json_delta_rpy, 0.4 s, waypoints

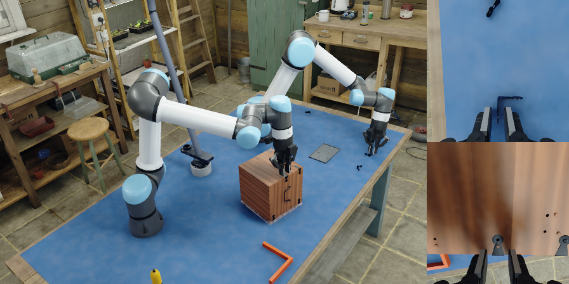R 499 -26 237, 9 -2 -100, 22 97 0, 23. L 626 570 34, 1 -31 -95, -99 10 -5, 14. Camera 1166 -1089 1183, -59 60 -54, 75 65 -10

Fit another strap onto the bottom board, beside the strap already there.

{"right": {"rotation": {"roll": 0.0, "pitch": 0.1, "yaw": -0.5}}, "left": {"position": {"x": -0.1, "y": -1.3, "z": -4.5}, "rotation": {"roll": 0.4, "pitch": 0.2, "yaw": 0.1}, "grip": 0.00}}
